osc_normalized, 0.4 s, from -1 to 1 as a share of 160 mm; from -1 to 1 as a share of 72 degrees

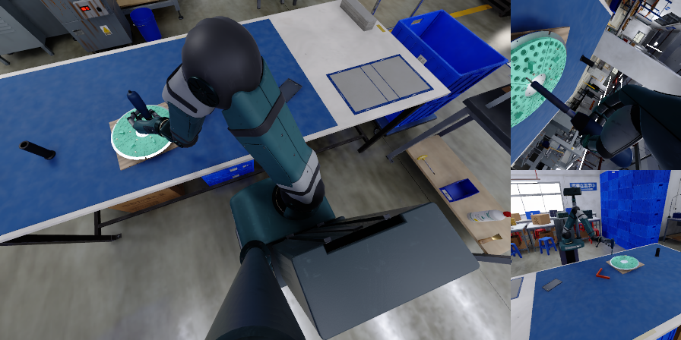R 523 400 206, 97 11 -23, -10 99 4, 24, tips 16 29 123, 22 68 125, 5 68 125. Base. Camera -7 155 716, 34 -12 -93, -33 -95 0

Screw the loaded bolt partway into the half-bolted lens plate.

[-0.041, 0.130, -0.119, -0.020, -0.070, 0.039, 0.81, 0.000, 0.000, 0.000, 0.000, 0.000, 0.000, 0.000, 0.000, 0.000, 0.000, 0.000, 0.000]
